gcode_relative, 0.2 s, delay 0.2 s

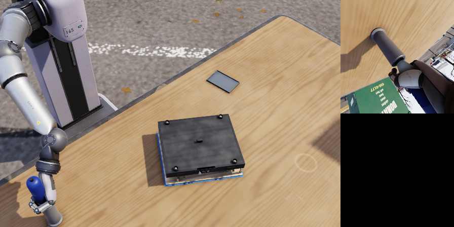R 649 -483 889, -5 -94 -33, 88 12 -46, 0, tips 33 51 88, 17 31 67, 5 29 66, -8 26 62. Base. Camera 1202 -473 1788, -48 43 -77, 66 75 1

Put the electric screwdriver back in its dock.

G91 G1 X-0.1 Y0.0 Z-2.1
